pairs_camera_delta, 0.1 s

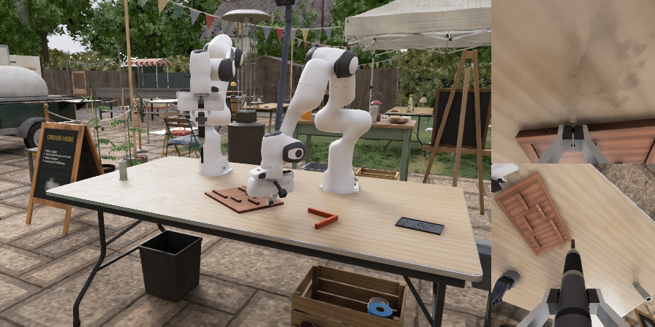R -191 -194 1614, 0 98 21, -99 2 -11, 30. L 100 156 1517, -2 97 25, -91 8 -41, 2. Camera 511, 0 -98 -21

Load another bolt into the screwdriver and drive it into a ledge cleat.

R: position x=+0 y=-1 z=+0 grip=-30 | L: position x=+2 y=-24 z=-5 rotation rx=+2.2 ry=-9.7 rz=+0.3 grip=-2
